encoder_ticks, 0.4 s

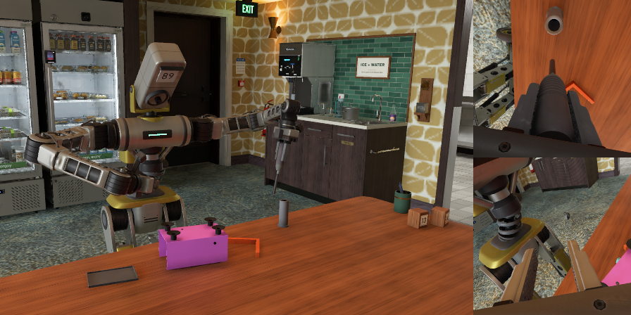R joints 92 49 -107 90 -12 90 -100, 344 -123 1040, -67 70 -23, 73 67 -9, 36. L joints 81 100 -62 107 -70 105 99, 293 456 1060, 1 -21 -98, 100 -3 2, 32. Torso joints 406. Base. Camera 1692 -629 1411, -83 52 -20, 53 85 2
3098,2606,832,3071,1914,3068,911,36,2970,3188,1340,3261,1247,3242,3180,32,406,0,0,2048

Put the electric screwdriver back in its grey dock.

3107,2606,839,3072,1918,3077,922,39,2954,3202,1360,3279,1133,3268,3172,22,406,0,0,2048
